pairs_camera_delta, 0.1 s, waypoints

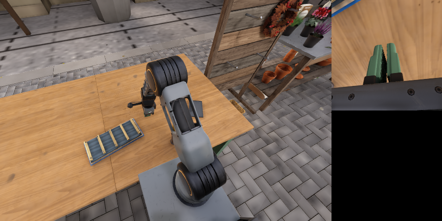R -118 21 866, -14 59 80, -33 -79 52, 6. Base. Camera 774, 0 -61 -79

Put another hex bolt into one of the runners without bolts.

position x=-71 y=+19 z=-14 rotation rx=+3.0 ry=+6.7 rz=-6.5 grip=-6
